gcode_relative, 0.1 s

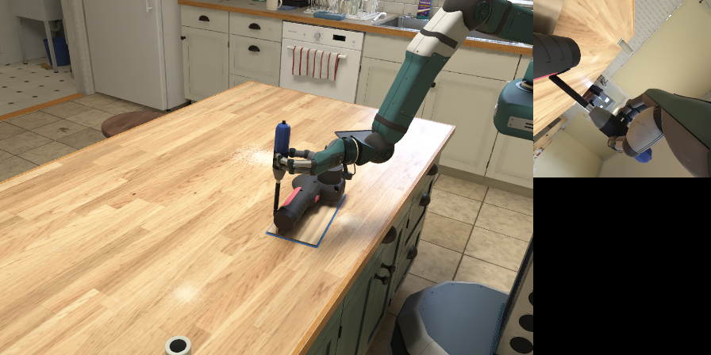R 529 557 197, 96 27 2, -27 96 3, 26, tips 14 24 124, 24 65 125, 7 66 125. Base. Camera 78 1395 653, 45 -76 -47, -85 -52 4

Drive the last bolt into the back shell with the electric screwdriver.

G91 G1 X0.0 Y0.0 Z0.0 A0.0 B0.0 C0.0 S11.2
M100 (thumb) 1.0 0.0 -0.1
